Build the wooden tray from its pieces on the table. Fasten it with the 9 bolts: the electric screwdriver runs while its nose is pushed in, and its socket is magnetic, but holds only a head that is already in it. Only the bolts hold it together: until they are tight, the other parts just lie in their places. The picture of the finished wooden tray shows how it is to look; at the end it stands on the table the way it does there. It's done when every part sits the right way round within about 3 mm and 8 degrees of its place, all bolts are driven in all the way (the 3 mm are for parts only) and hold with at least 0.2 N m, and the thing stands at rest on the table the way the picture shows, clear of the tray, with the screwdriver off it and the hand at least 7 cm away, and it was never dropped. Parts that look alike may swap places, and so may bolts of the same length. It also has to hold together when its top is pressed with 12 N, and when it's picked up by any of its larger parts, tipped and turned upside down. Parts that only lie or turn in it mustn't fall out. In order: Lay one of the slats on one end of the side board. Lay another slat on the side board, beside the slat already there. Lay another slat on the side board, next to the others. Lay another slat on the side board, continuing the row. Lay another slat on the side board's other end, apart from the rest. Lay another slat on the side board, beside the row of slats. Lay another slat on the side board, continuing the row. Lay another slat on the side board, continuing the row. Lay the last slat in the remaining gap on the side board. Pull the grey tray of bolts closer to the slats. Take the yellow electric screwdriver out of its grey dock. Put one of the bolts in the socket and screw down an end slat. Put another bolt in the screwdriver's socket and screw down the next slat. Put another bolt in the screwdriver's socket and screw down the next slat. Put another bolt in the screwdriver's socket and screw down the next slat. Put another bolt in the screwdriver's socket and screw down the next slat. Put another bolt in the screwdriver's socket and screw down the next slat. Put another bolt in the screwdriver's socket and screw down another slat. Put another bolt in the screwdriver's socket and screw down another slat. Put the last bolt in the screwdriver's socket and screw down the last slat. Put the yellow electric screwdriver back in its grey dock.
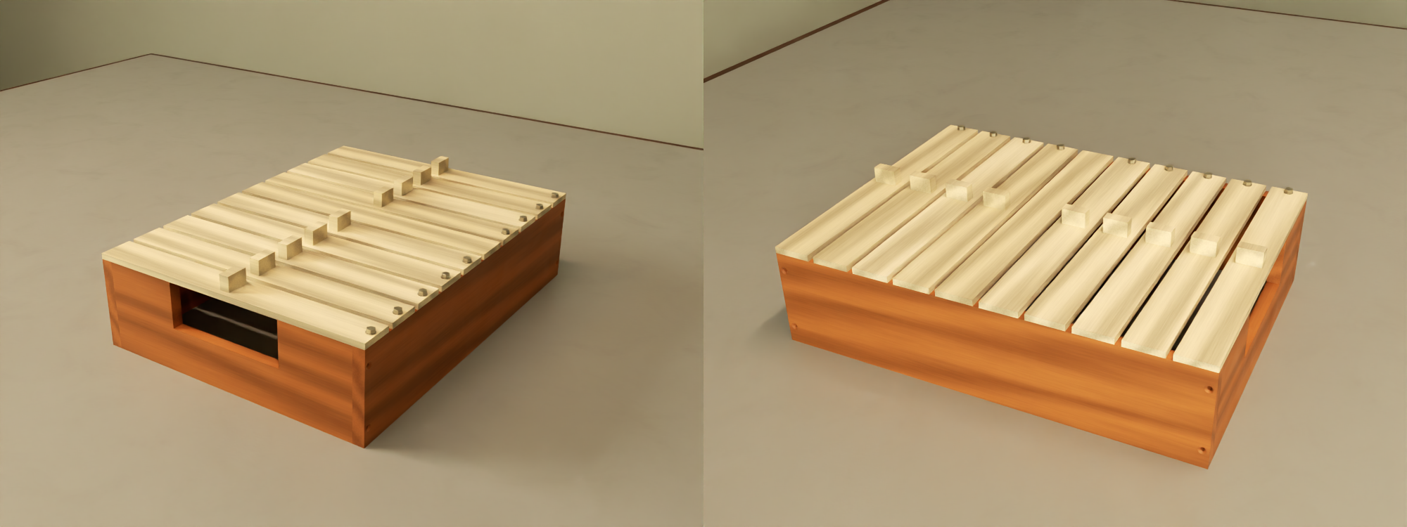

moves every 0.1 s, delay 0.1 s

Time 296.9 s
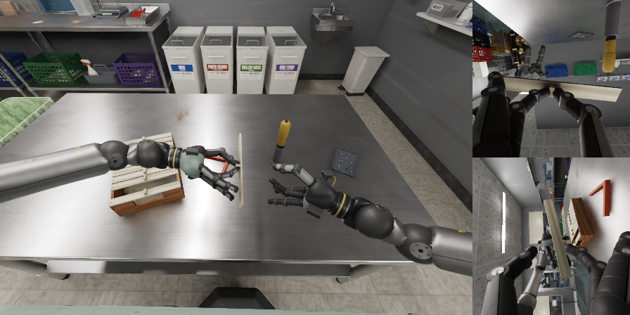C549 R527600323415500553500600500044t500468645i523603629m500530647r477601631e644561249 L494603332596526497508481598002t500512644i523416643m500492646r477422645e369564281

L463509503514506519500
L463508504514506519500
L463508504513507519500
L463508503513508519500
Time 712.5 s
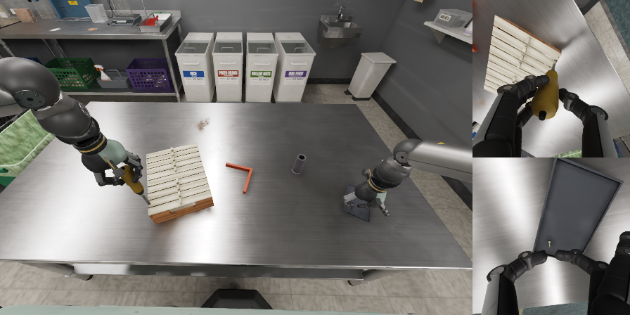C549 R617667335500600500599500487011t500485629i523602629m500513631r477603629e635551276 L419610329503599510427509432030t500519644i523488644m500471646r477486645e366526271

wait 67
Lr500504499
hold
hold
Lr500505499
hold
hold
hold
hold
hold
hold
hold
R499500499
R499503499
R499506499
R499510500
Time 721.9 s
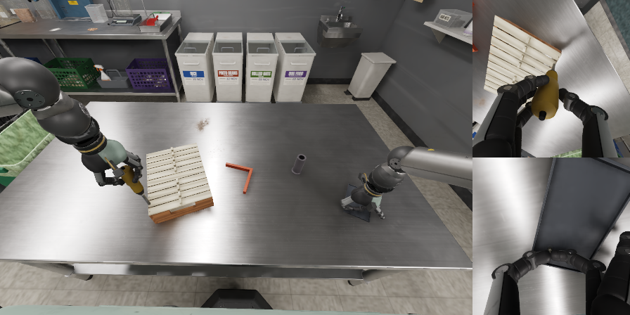C549 R617674334500600500599500487000t500491629i523602629m500506631r477603629e633554278 L419610329503599510427509432030t500519644i523488644m500471646r477486645e366526271

Rt500502498i500496503m500495497r500495504
Ri500494505m500494496r500494505
Rt500504497i500494505m500493496r500494505 Li500506497
R499498500i500494505m500492496r500494505
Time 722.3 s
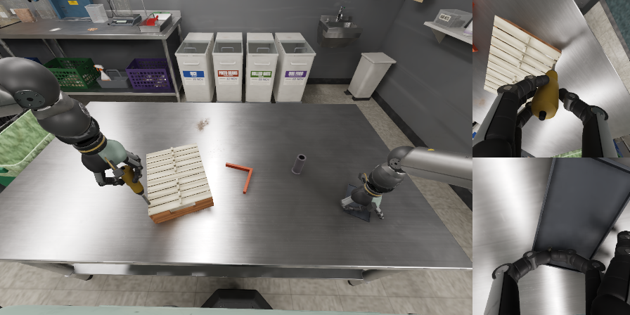C549 R617674334500600500599500486000t500491629i523598633m500506630r477598633e633554278 L419610329503599510427509432030t500519644i523488644m500471646r477486645e366526271

R499497500t500505497i500494505r500494505
R499495499i500493505m500491495r500493505 L500499498i500505498
R500493499i500494504r500493505 L496498496501500498500
R499492499500501500500 L488499489506500493500
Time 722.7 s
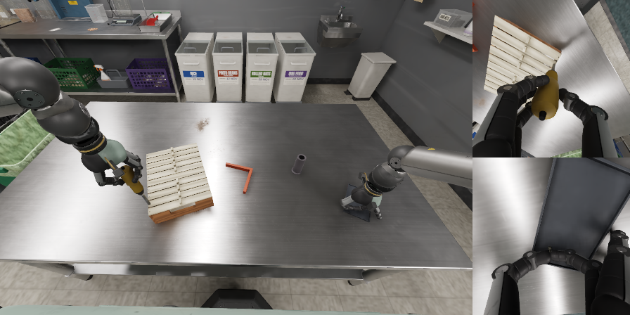C549 R617672334500600500599500487000t500491629i523591638m500505631r477592638e634554278 L419610328503599510427509432030t500519644i523488644m500471646r477486645e365526269

R496490499499504500500i500495503r500495503 L480501482510500489500
R489487500499510501500i500495503 L477503478512500487500
R481486503499519502500i500495503 L477505479512501486500
R474487506498529503500r500497501 L478506480512501486500
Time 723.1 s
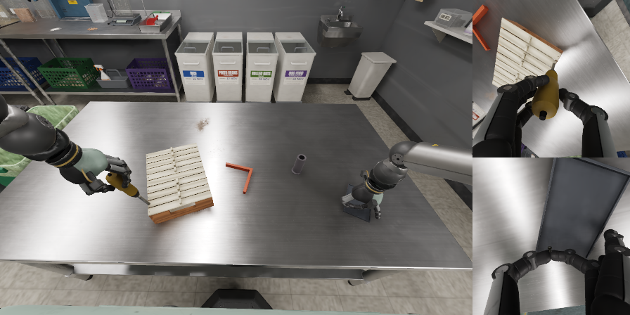C549 R614668335499600499597501475000t500491629i523586642m500505631r477586642e634553278 L412611322519595524430531435030t500519644i523488644m500471646r477486645e355551242

R468488508497536504500i500497501r500497502 L481504482511500488500e505557439
R463487509496541505500r500496502 L487498486508499491500
R462487508495542504500i500498501r500496502 L492492491505499495500e505514476
R461487508494543504500i500496501r500499500 L497491496503500497500
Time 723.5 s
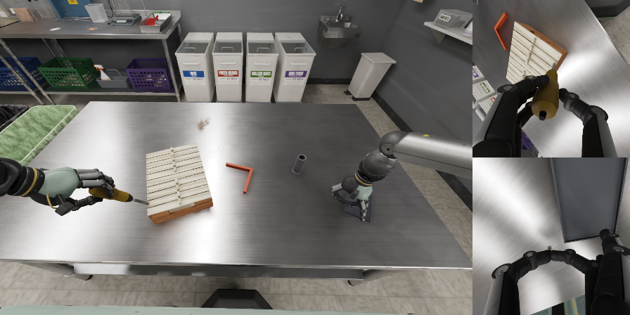C549 R600662339492600497570504428000t500491629i523582643m500505631r477582644e631554283 L405612316533587537437550441030t500519644i523488644m500471646r477486645e357568222

R461488509494543504500i500496502r500499500 L503491500501502499500e499493500
R462488508493542504500r500498501 L510488506502506499500
R462488508492542503500r500497501 L519488510504511497500e495481509
R462488507490542503500 L529491515507516495500
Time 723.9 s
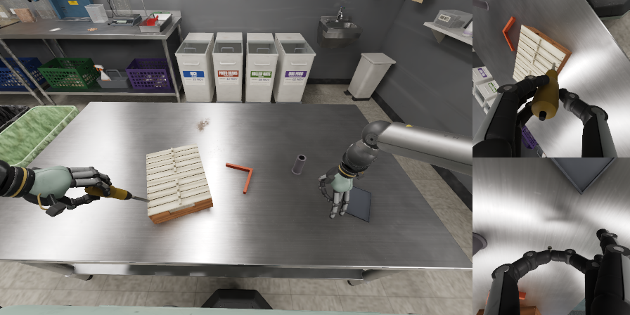C549 R582658342484599495513497401000t500491629i523578645m500505631r477580644e627556288 L407608317538584538435553447030t500519644i523488644m500471646r477486645e356564223

R461486508490542503500 L537493519510520494500
R461486508489542503500 L539493522512522494500
R461487507489542502500e485503515 L539494521513522493500
R462487507488541502500 L539495520514521493500
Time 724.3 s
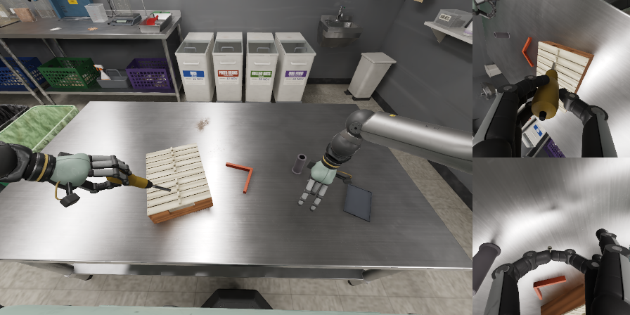C549 R565651346476597492453481414000t500491629i523578645m500505631r477578645e621558294 L423605326555576535427564476030t500519644i523488644m500471646r477486645e355557233

R463486508487540502500 L539496520515520493500
R464487507486540502500 L539495522516519493500
R463488507485541501500 L539494524517518492500
R462488508484540501500e480498516 L540494523518518491500
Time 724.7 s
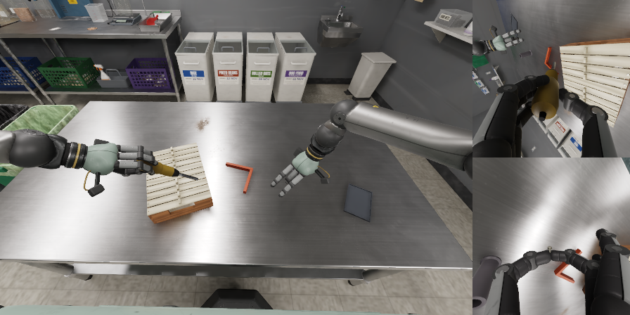C549 R548645349469594490414467460000t500491629i523578645m500505631r477578645e614560300 L440603336572562531432573512030t500519644i523488644m500471646r477486645e355550246

R462487508484540501500 L538495520517516492500e507487538
R463487507483540501500 L532496517515513493500
R462487507482540501500 L528497514512509494500
R463490506481539500500e475504514 L522504508507505497500
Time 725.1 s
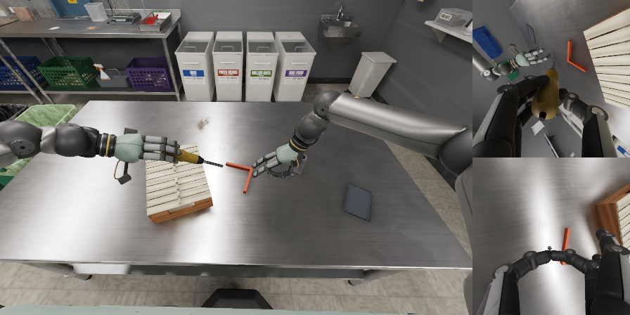C549 R532640353461591488410465524000t500491629i523578645m500505631r477578645e605560306 L456602344584547526446573542030t500519644i523488644m500471646r477486645e359546260

R463486508481538500500 L516503505504502498500e506499518
R463485508480538500500e475499513 L510503502
R464487506480537499500 L505503500
R467487506482533499500e477502510 L502498500t500473486
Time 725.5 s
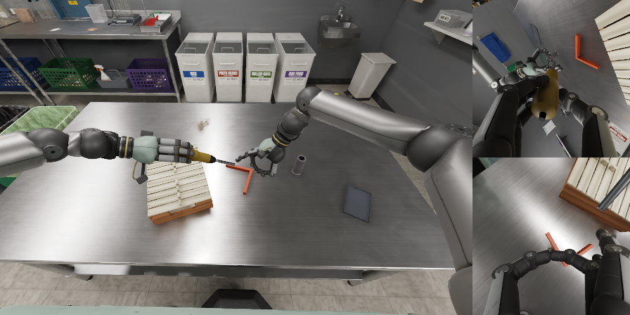C549 R515636356454588485439481577000t500491629i523578645m500505631r477578645e595562311 L462605346586544525449572547030t500519644i523488644m500471646r477486645e360547265

R474490504485526500500
R483493502490517500500
R491497500494510500500
R497498500 Li500504499
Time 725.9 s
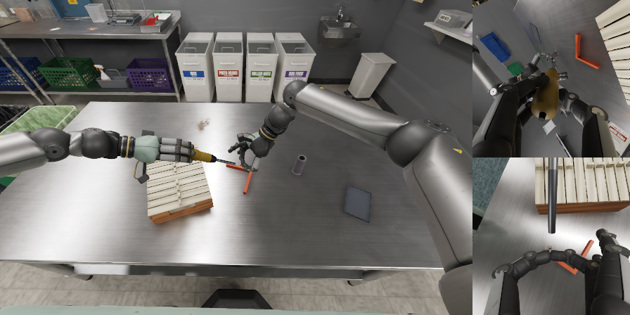C549 R505633358450585484469499595000t500491629i523578645m500505631r477578645e589563313 L462605347586544525449572547030t500519644i523488644m500471646r477486645e361547265

R500499499
hold
hold
Li500504498
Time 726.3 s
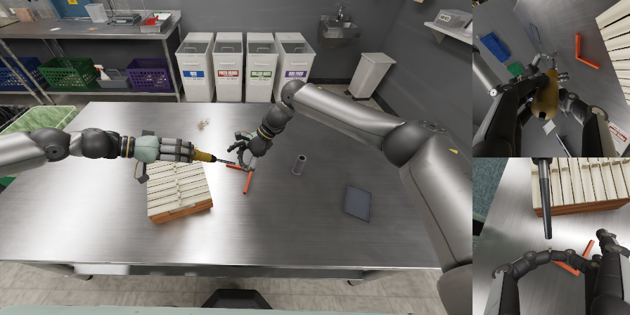C549 R504633359449585484470500596000t500491629i523578645m500505631r477578645e589563313 L462605347586544525449572547030t500519644i523488644m500471646r477486645e360547265

Rm500491494 Lr500506498
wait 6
Li500504499
hold
hold
hold
